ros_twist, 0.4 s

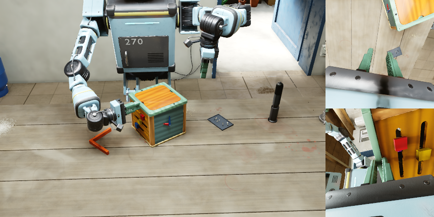R 491 -28 189, -52 85 1, 0 0 -100, 14. L 550 259 384, -1 -11 -99, -100 6 0, 33. Base. Camera 1756 80 1049, -82 1 -57, 2 100 -2

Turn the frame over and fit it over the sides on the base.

right_twist: {linear: {x: 0.000, y: 0.000, z: -0.007}, angular: {x: 0.00, y: 0.00, z: 0.00}}
right_gripper: {position: 0.000}
left_twist: {linear: {x: 0.000, y: 0.000, z: 0.000}, angular: {x: 0.00, y: 0.00, z: 0.00}}
left_gripper: {position: 0.033}
cmd_vel: {linear: {x: 0.000, y: 0.000}, angular: {z: 0.000}}
